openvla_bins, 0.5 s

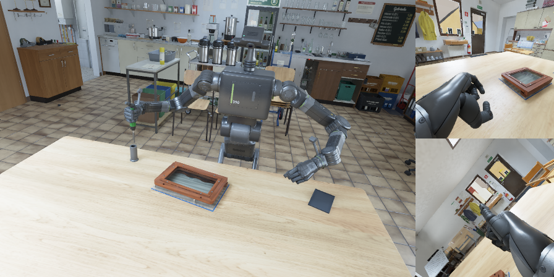R -346 -117 1242, 65 34 -68, -75 11 -65, 0, tips 65 95 79, 22 36 63, 5 32 60, -12 30 58, -28 35 68. L 350 169 1132, -71 47 52, 53 -11 84, 9, tips 18 -30 106, 18 -64 108, 6 -43 74, -10 -41 66, -21 -39 59. Base. Camera 779, 7 -89 -45

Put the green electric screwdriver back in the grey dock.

124 135 134 128 128 129 0 128 128 128 128 128 128 128 128 128 128 128 128 128 128 128 128 128 128 128 128 128 25 128 128 128 128 128 128 128 128 128 128 128 128 128 128 128 128 128 128
